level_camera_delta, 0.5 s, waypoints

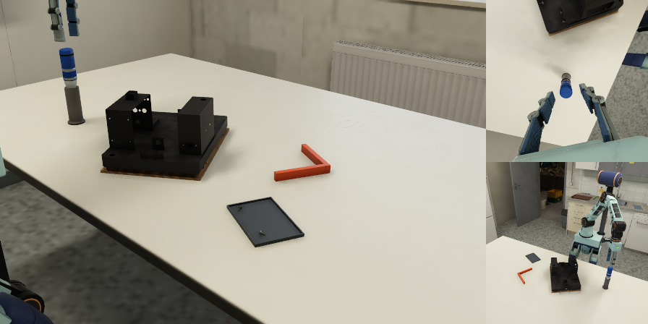R -460 256 1366, 0 100 1, -21 1 -98, 61. Base. Camera 514, 0 42 91, 100 0 0

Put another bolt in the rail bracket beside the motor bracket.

R589516420500533500492 B500500500
